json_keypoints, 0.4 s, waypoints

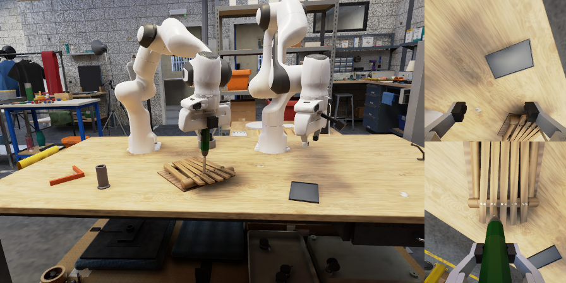R 530 67 202, -11 -9 -99, -65 76 0, 29. L 520 440 180, -1 0 -100, 82 -57 0, 80. Camera 1460 197 436, -96 -11 -26, -10 99 -4
{"right": {"points": [543.6, 78.1, 320.5, 546.0, 48.6, 201.7, 514.6, 85.8, 201.8]}, "left": {"points": [521.2, 440.1, 299.9, 561.3, 411.2, 179.7, 479.3, 468.4, 180.2]}}

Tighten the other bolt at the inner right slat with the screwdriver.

{"right": {"points": [540.2, 74.5, 318.7, 533.3, 55.9, 199.9, 520.4, 71.2, 199.9]}, "left": {"points": [521.3, 439.8, 300.0, 561.4, 410.9, 179.7, 479.4, 468.1, 180.2]}}
